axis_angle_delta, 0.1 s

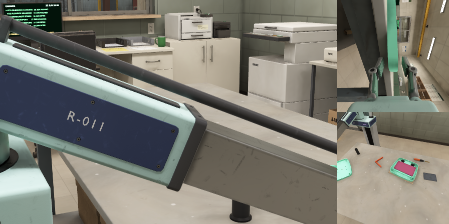R 942 -26 10, -1 100 -1, 0 1 100, 45. Base. Camera 68 -632 473, 39 89 -23, 91 -41 -1

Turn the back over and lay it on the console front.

gripper: 0.5
base: 0.0 0.0 0.0
